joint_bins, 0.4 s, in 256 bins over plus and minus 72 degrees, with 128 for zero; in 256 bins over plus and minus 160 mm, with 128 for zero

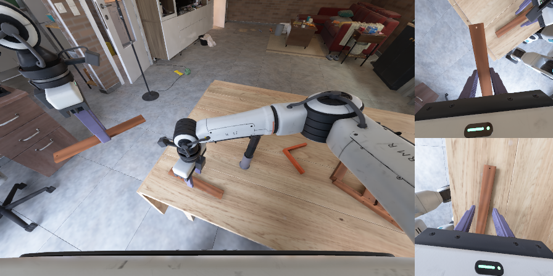R joints 83 3 -104 91 -98 76 25, 378 51 52, 0 0 -100, 90 -43 0, 52. L joints 113 63 -103 108 -78 95 -6, 425 315 258, 0 0 -100, -76 -64 0, 35. Torso joints 365. Base. Head 0 50. Camera 147 0 569, 64 0 -77, 0 -100 0

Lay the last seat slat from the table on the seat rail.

123 126 124 123 124 124 127 114 128 128 128 128 128 128 128 50 128 128 128 128 128 128
